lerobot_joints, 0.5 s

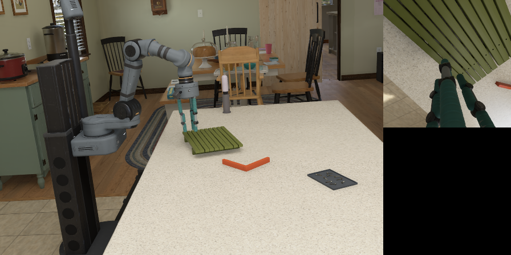R joints 3 17 9 102 -26 77 -146, 522 -134 99, 3 -9 -100, 96 28 1, 40. Torso joints 549. Base. Camera 720 -2020 631, -10 96 -27, 99 8 -8
{"j1.pos": 2.5, "j2.pos": 16.6, "j3.pos": 9.4, "j4.pos": 101.7, "j5.pos": -26.0, "j6.pos": 77.4, "j7.pos": -145.6, "grip.pos": 32, "t1.pos": 549.1, "forward.pos": 0.0, "left.pos": 0.0, "turn_left.pos": 0.0}

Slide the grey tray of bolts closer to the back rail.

{"j1.pos": 2.7, "j2.pos": 16.6, "j3.pos": 9.6, "j4.pos": 101.6, "j5.pos": -25.9, "j6.pos": 77.4, "j7.pos": -145.8, "grip.pos": 31, "t1.pos": 549.2, "forward.pos": 0.0, "left.pos": -16.4, "turn_left.pos": 0.0}
